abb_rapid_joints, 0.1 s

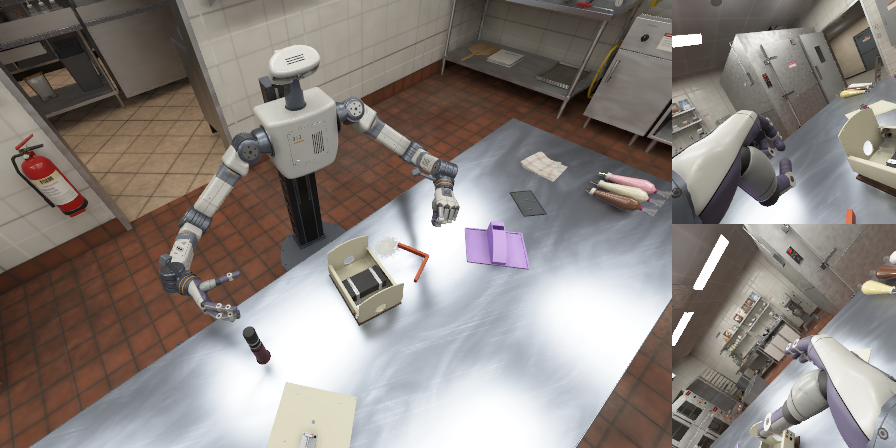R joints 15 55 12 81 128 -50 19, 593 -455 304, 34 94 3, 94 -34 6, 96, tips 15 -12 123, 21 105 124, 4 106 125, -12 107 122, -28 104 102. L joints 35 41 -18 98 76 -43 -12, 657 200 228, 43 -51 -75, -68 36 -64, 3, tips 17 -34 107, 18 -60 108, 6 -43 74, -10 -40 66, -21 -39 59. Torso joints 629. Base. Camera 1144 -385 1075, -60 28 -75, 48 87 -7
T_ROB_R: MoveAbsJ [14.7,54.9,11.9,80.5,128.3,-49.6,19.2], vmax, fine, tool0;
T_ROB_R: g_MoveTo 96.0;
T_ROB_R: Set_thumb [15.3,-12.2,123.0];
T_ROB_R: Set_index [21.3,105.4,124.2];
T_ROB_R: Set_middle [3.9,106.0,125.2];
T_ROB_R: Set_ring [-12.4,106.8,122.0];
T_ROB_R: Set_little [-28.0,104.0,102.4];
T_ROB_L: MoveAbsJ [35.3,40.7,-18.5,98.1,76.5,-43.3,-11.7], vmax, fine, tool0;
T_ROB_L: g_MoveTo 3.2;
T_ROB_L: Set_thumb [17.4,-33.7,106.7];
T_ROB_L: Set_index [18.3,-60.4,107.7];
T_ROB_L: Set_middle [6.4,-43.4,74.1];
T_ROB_L: Set_ring [-9.8,-40.3,66.1];
T_ROB_L: Set_little [-21.1,-38.6,59.1];
Set_torso [629.2];
Set_base [0.0,0.0,0.0];

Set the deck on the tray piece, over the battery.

T_ROB_R: MoveAbsJ [14.9,54.8,11.8,80.1,128.4,-49.8,19.0], vmax, fine, tool0;
T_ROB_R: g_MoveTo 95.9;
T_ROB_R: Set_thumb [15.2,-12.3,123.5];
T_ROB_R: Set_index [21.4,104.6,124.9];
T_ROB_R: Set_ring [-12.4,106.7,122.1];
T_ROB_R: Set_little [-27.7,103.7,102.6];
T_ROB_L: MoveAbsJ [35.4,40.6,-18.6,98.0,76.2,-43.3,-11.5], vmax, fine, tool0;
T_ROB_L: g_MoveTo 3.3;
T_ROB_L: Set_thumb [17.5,-32.9,107.0];
T_ROB_L: Set_index [18.0,-60.2,107.9];
T_ROB_L: Set_middle [6.4,-43.5,74.0];
T_ROB_L: Set_ring [-9.8,-40.3,66.2];
T_ROB_L: Set_little [-20.9,-38.6,58.6];
Set_base [0.7,-2.0,0.2];
